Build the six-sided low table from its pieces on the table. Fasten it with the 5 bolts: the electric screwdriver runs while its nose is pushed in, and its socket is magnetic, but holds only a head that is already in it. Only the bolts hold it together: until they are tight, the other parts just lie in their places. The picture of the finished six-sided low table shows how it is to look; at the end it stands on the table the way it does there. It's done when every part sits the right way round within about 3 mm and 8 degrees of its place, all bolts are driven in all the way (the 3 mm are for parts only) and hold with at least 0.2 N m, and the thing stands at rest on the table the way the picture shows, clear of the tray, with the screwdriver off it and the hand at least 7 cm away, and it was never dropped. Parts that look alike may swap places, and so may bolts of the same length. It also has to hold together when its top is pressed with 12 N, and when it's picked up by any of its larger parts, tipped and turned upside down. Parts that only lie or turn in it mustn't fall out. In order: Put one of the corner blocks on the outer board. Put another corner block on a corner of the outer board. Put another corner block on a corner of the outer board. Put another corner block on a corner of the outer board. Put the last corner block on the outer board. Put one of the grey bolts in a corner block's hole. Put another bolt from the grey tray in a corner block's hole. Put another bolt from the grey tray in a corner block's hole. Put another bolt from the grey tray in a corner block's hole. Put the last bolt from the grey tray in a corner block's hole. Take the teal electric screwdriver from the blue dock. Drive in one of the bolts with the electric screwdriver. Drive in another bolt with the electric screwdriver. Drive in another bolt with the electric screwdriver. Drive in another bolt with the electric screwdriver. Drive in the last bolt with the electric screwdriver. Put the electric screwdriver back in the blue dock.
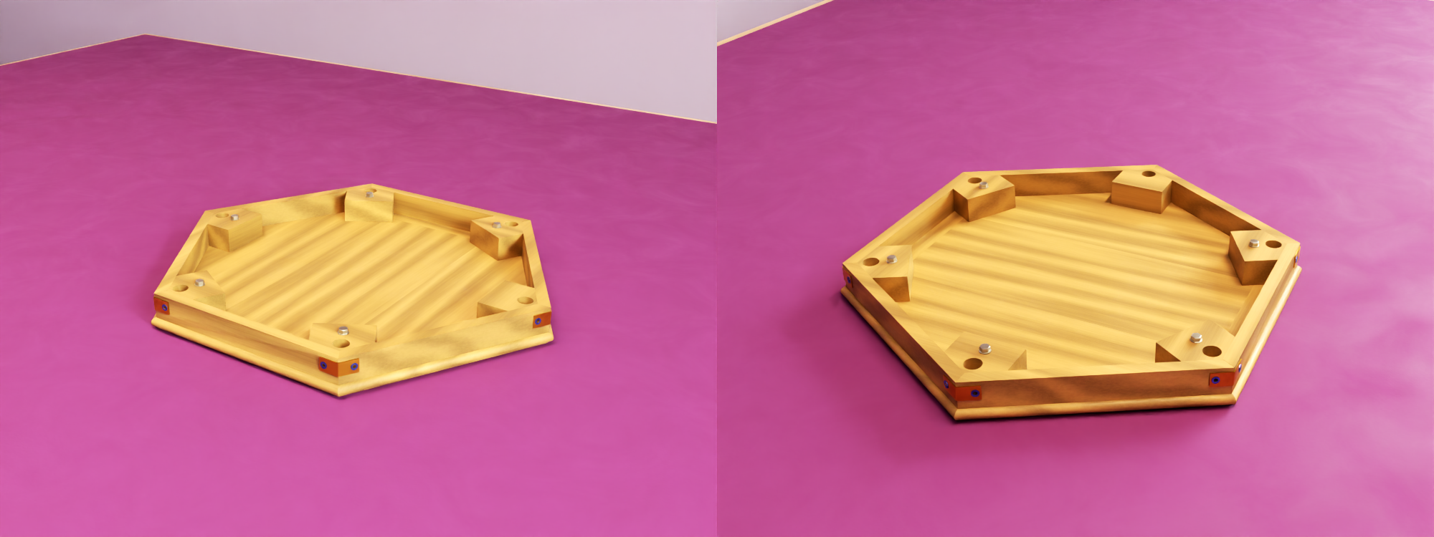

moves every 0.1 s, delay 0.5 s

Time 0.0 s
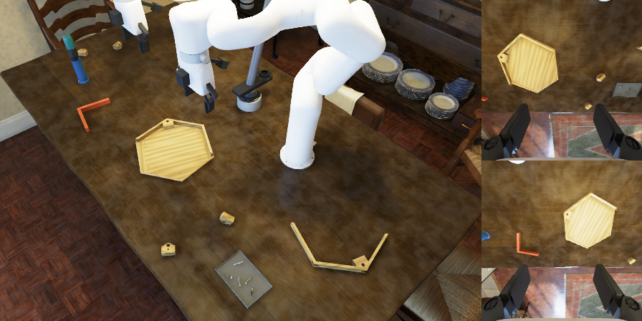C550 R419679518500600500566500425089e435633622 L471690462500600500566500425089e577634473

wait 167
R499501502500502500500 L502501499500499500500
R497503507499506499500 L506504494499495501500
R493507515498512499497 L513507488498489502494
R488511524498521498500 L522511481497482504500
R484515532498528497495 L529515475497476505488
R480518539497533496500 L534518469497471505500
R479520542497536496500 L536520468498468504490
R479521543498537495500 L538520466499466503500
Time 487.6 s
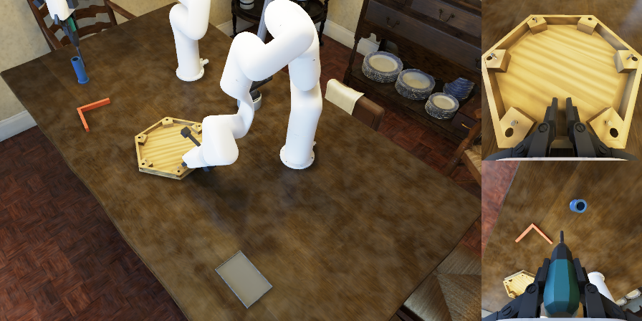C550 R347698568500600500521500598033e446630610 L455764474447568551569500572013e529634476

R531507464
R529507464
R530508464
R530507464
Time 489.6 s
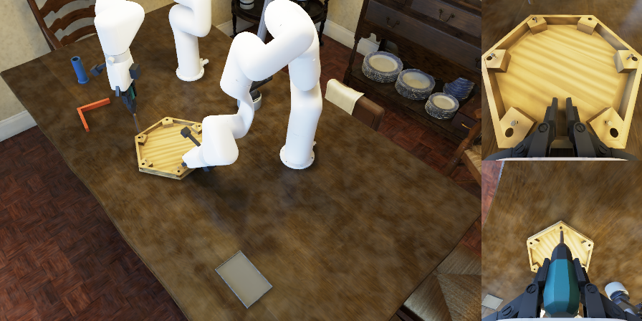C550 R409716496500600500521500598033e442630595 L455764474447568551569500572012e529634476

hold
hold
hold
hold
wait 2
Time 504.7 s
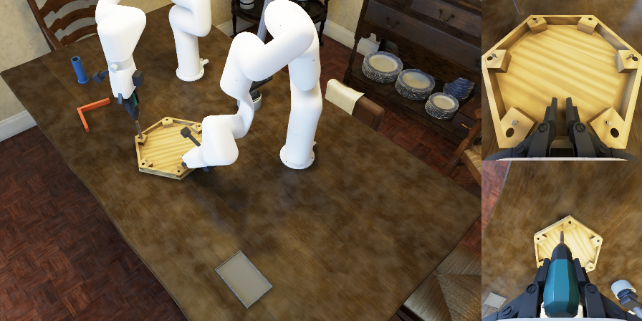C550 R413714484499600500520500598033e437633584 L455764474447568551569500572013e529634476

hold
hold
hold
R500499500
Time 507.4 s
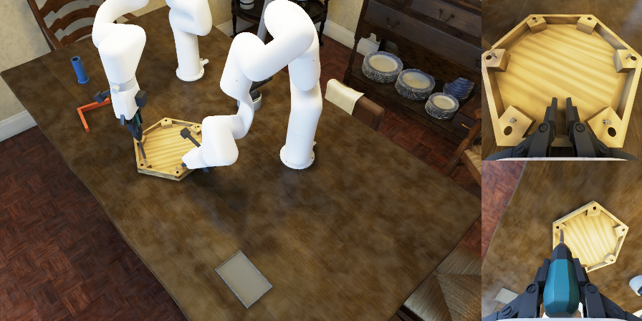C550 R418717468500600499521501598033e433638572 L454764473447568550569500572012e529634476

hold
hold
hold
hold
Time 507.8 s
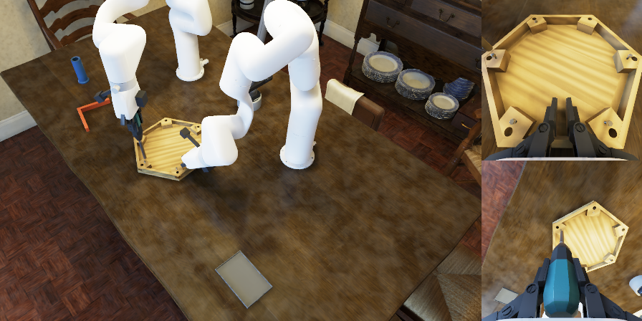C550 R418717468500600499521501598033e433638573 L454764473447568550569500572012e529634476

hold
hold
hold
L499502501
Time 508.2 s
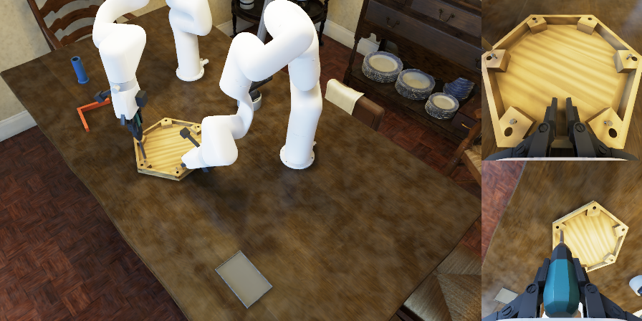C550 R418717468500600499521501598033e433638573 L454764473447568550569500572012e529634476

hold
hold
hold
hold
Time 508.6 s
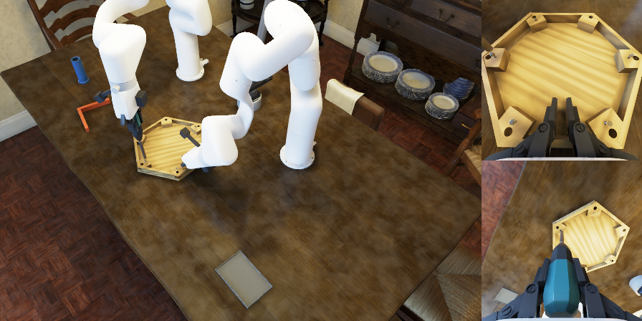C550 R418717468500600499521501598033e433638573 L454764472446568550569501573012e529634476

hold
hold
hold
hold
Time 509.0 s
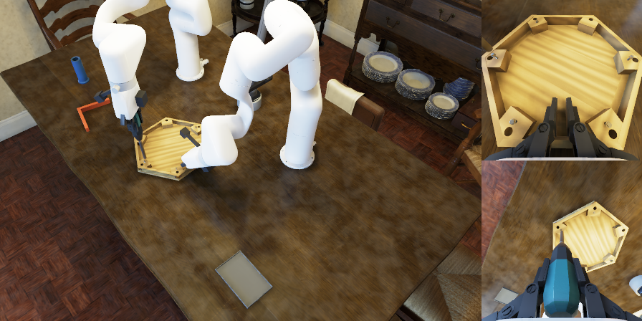C550 R418717468500600499521501598033e433638573 L454764473447568550569500572012e529634476

R500501500
R500503500
R500505500
R500504499
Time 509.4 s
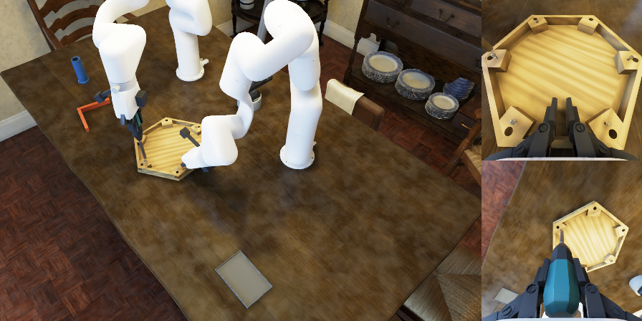C550 R418717468500600499521501598033e433638573 L454764473447568550569500572012e529634476

R500503500
R500502500
R500502500
R500502500
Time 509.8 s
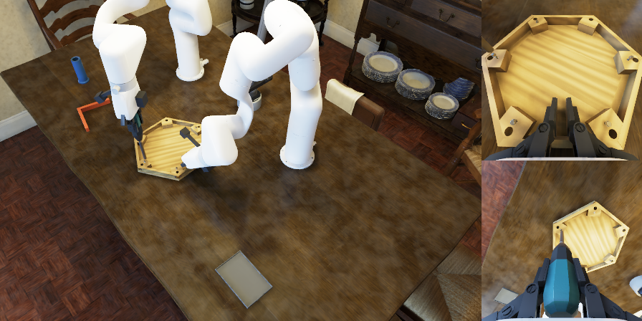C550 R418718468500600499521501598033e433638572 L454764473447568550569500572012e529634476

R500503501
R500504502
R500506502
R501507502
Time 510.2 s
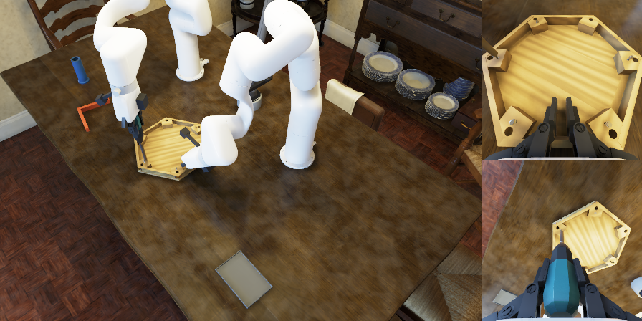C550 R418720468500600499521501598033e433638572 L454764473447568550569500572012e529634476

hold
hold
hold
hold
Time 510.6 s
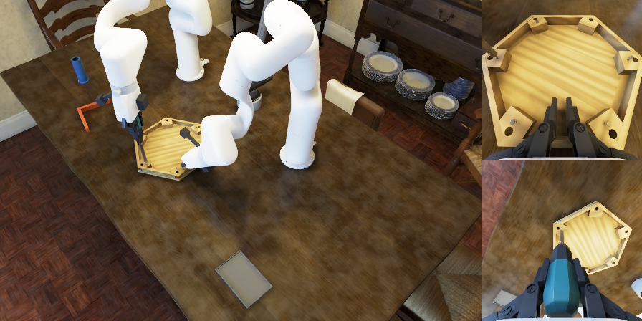C550 R418720468500600499521501598033e433638572 L454764473447568550569501572012e529634476

R499504501
hold
hold
R500504501
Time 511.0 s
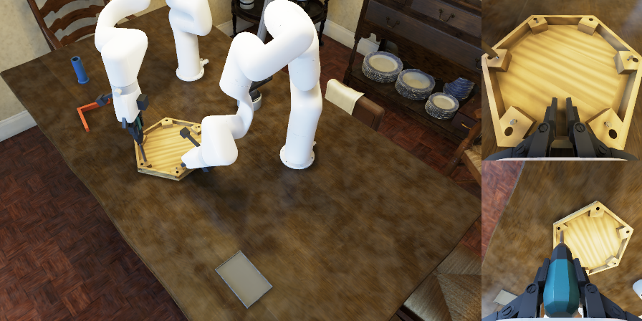C550 R418721468500600498521502598033e433638572 L454764473447568550569501572012e529634476

R500505501
hold
hold
R499505502
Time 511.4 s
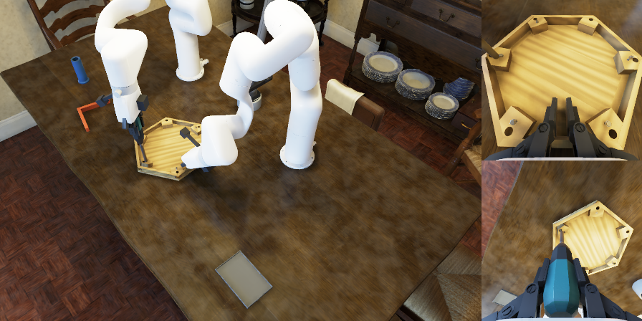C550 R418721468500600498521502598033e433638572 L454764473447568550569500572012e529634476

hold
hold
R500505501
hold
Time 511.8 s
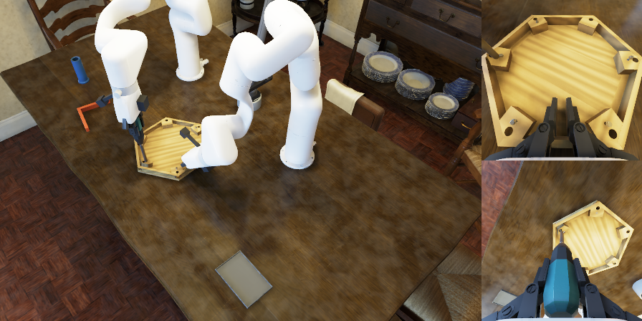C550 R418721468500600498521501598033e433638572 L454764473447568550569501572012e529634476

R500506501
hold
hold
hold
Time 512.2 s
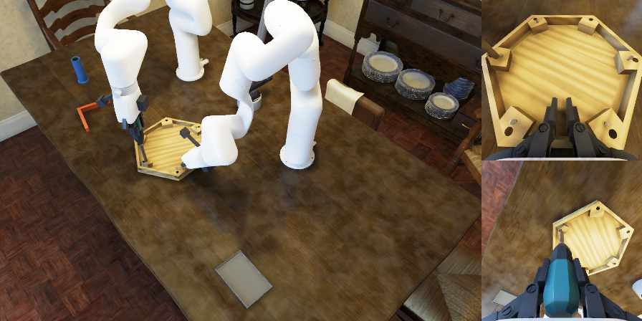C550 R418722468500600498521502598033e433638572 L454764473447568550569501572012e529634476

hold
hold
hold
hold
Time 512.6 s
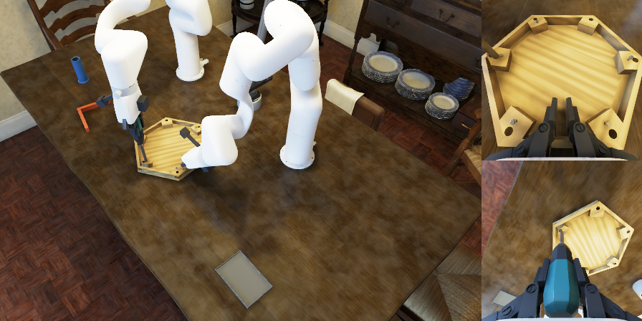C550 R418722468500600499521501598033e433638572 L454764473447568550569501572012e529634476

hold
hold
hold
hold
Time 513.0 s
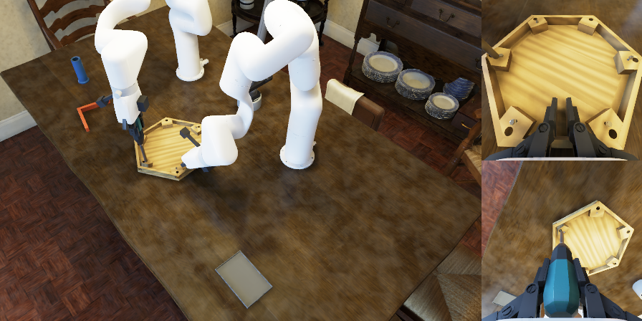C550 R418722468500600499521501598033e433638572 L454764473447568550569501572012e529634476

hold
hold
R500506502
hold
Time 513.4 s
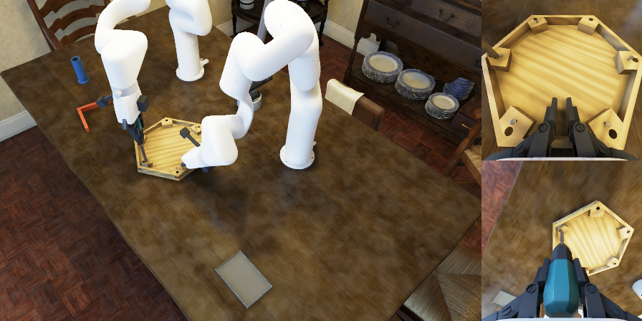C550 R418722468500600499521501598033e433638572 L454764473447568550569501572012e529634476

hold
hold
hold
hold
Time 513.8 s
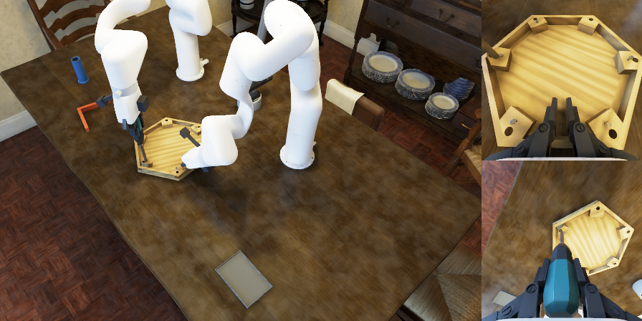C550 R418722468500600499521501598033e433638572 L454764473447568550569501572012e529634476

hold
hold
hold
Re507500497
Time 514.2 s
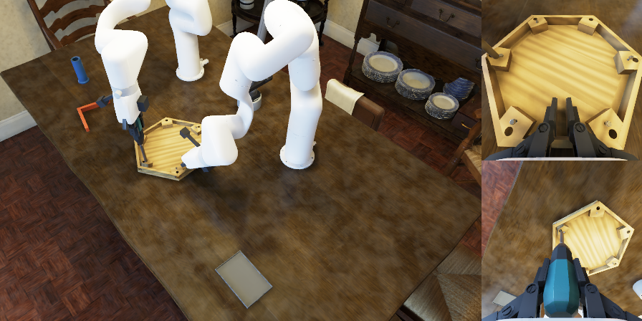C550 R418722468500600498521502598033e433638572 L454764473447568550569501572012e529634476

hold
hold
hold
hold
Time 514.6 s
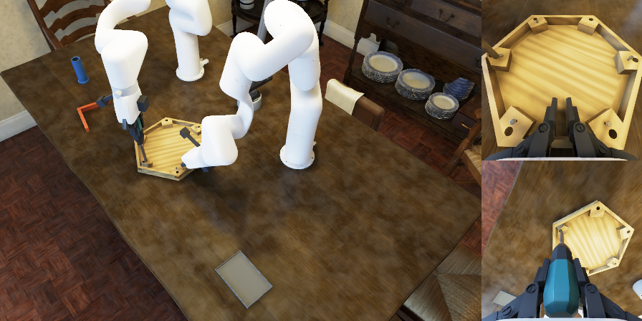C550 R418722468500600498521502598033e433638572 L454764473447568550569501572012e529634476

hold
hold
hold
hold
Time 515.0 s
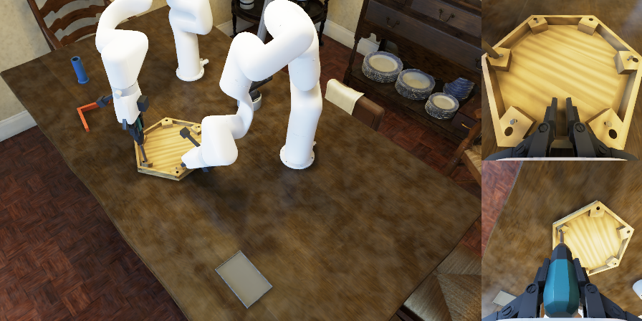C550 R418722468500600498521501598033e435638572 L454764473447568550569501572012e529634476

hold
hold
hold
hold
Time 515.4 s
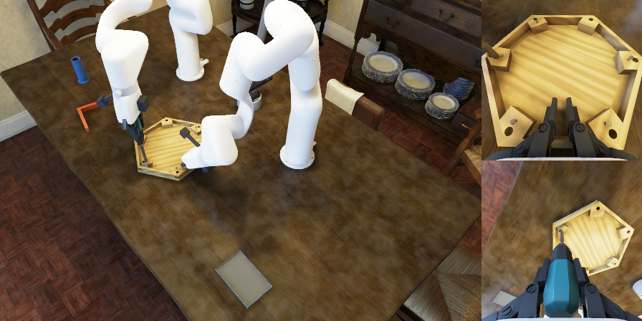C550 R418722468500600498521501598033e435638572 L454764473447568550569501572012e529634476

hold
hold
hold
hold
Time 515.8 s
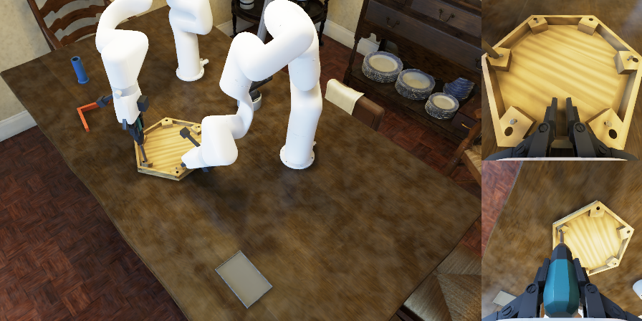C550 R418722468500600498521501598033e435638572 L454764473447568550569501572012e529634476

hold
hold
hold
hold
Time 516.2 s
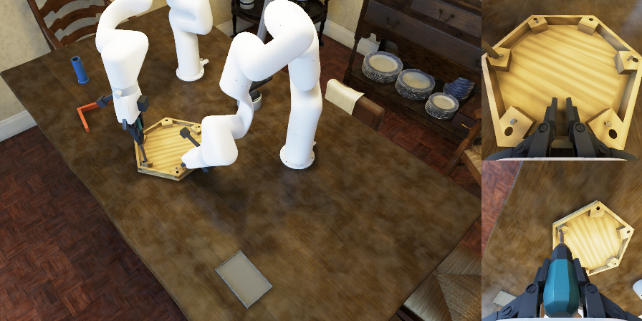C550 R418722468500600498521502598033e435638572 L454764473447568550569501572012e529634476

hold
hold
hold
hold
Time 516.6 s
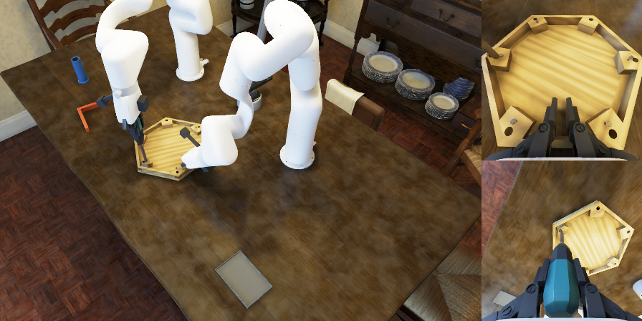C550 R418722468500600498521502598033e435638572 L454764473447568550569501572012e529634476

hold
hold
hold
hold
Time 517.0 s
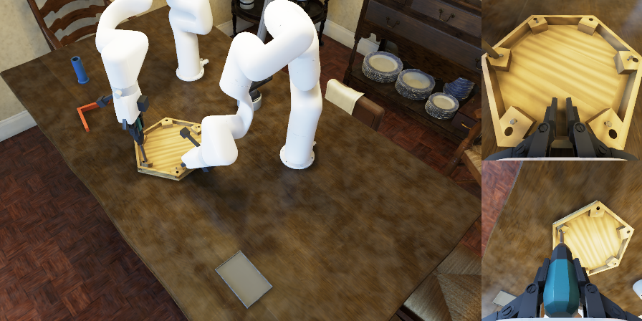C550 R418722468500600498521502598033e435638572 L454764473447568550569501572012e529634476

hold
hold
hold
hold
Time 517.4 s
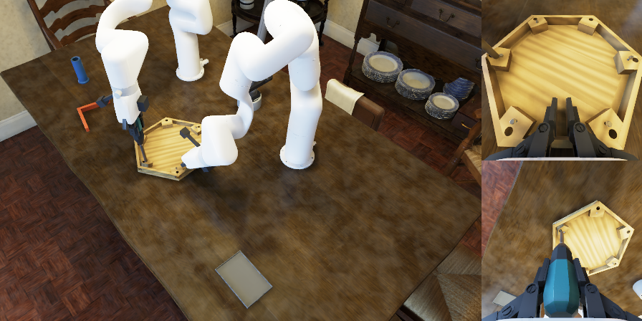C550 R418722468500600498521502598033e435638572 L454764473447568550569501572012e529634476

hold
hold
hold
hold
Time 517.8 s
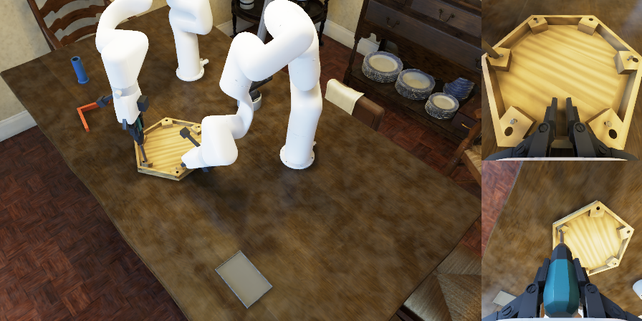C550 R418722468500600498521502598033e435638572 L454764473447568550569501572012e529634476

R499506501
hold
hold
R500505501
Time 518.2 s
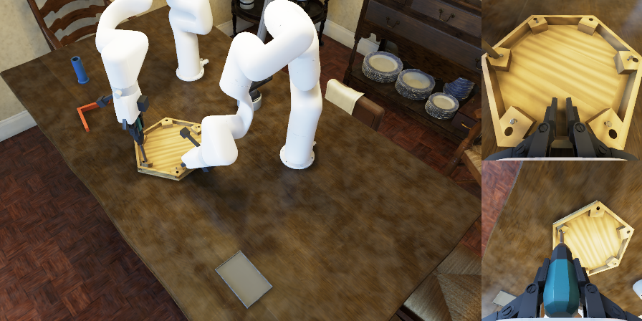C550 R418722468500600498521502598033e435638572 L454764473447568550569501572012e529634476

hold
R501506501
R501506502
hold
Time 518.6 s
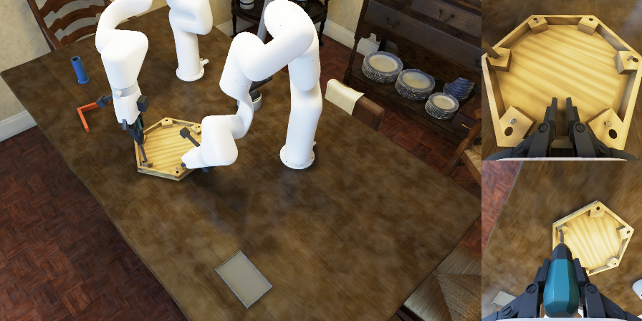C550 R418722468500600499521501598033e434638572 L454764473447568550569501572012e529634476

hold
R500506502
hold
R499506503
